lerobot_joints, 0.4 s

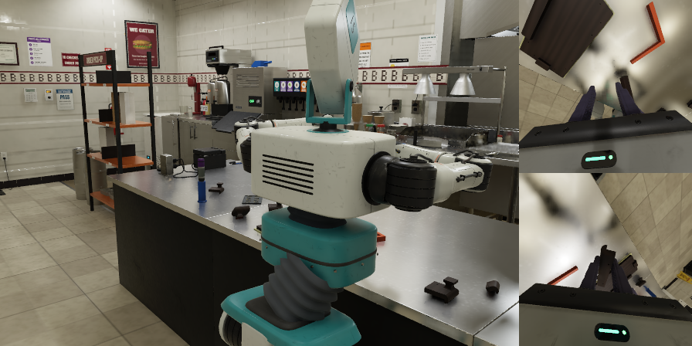R joints 86 0 -85 78 -79 67 -142, 407 194 164, -15 50 -86, -56 67 49, 27. L joints 100 61 -94 89 -73 98 71, 452 338 190, -14 -16 -98, 67 -74 2, 48. Torso joints 323. Base. Camera -738 -707 588, 63 75 -20, 77 -64 0
{"right_j1.pos": 85.9, "right_j2.pos": 0.1, "right_j3.pos": -85.1, "right_j4.pos": 77.7, "right_j5.pos": -79.1, "right_j6.pos": 66.9, "right_j7.pos": -142.4, "right_grip.pos": 21, "left_j1.pos": 100.1, "left_j2.pos": 60.9, "left_j3.pos": -94.0, "left_j4.pos": 88.9, "left_j5.pos": -72.9, "left_j6.pos": 97.8, "left_j7.pos": 71.3, "left_grip.pos": 38, "t1.pos": 323.2, "forward.pos": 0.0, "left.pos": 0.0, "turn_left.pos": 0.0}

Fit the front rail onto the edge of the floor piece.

{"right_j1.pos": 85.4, "right_j2.pos": -1.9, "right_j3.pos": -83.3, "right_j4.pos": 74.4, "right_j5.pos": -76.4, "right_j6.pos": 68.6, "right_j7.pos": -147.4, "right_grip.pos": 14, "left_j1.pos": 101.5, "left_j2.pos": 57.0, "left_j3.pos": -94.4, "left_j4.pos": 90.4, "left_j5.pos": -68.2, "left_j6.pos": 95.8, "left_j7.pos": 87.9, "left_grip.pos": 38, "t1.pos": 321.2, "forward.pos": 0.0, "left.pos": 0.1, "turn_left.pos": 0.0}
